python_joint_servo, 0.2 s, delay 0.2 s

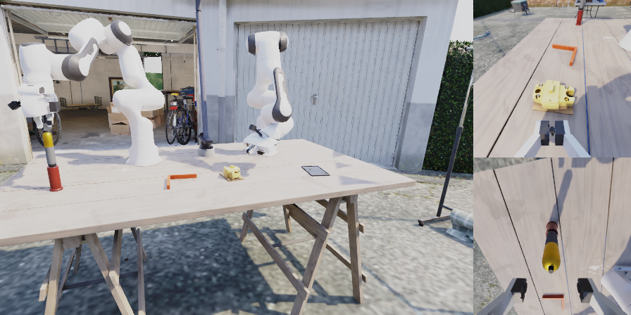R joints 17 -28 -66 140 -31 56 -108, 351 -710 271, 1 -1 -100, -99 16 -1, 60. L joints 54 8 -33 160 119 59 14, 390 120 115, 22 -86 -45, -97 -23 -4, 6. Camera 1570 -379 448, -90 33 -28, 34 94 2
right.servo_j([0.305, -0.491, -1.144, 2.442, -0.543, 0.984, -1.877])
right.gripper.move(0.060)
left.servo_j([0.945, 0.140, -0.571, 2.784, 2.073, 1.035, 0.238])
left.gripper.move(0.006)

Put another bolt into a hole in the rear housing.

left.servo_j([0.979, 0.393, -0.392, 2.765, 2.531, 1.429, 0.083])
left.gripper.move(0.000)
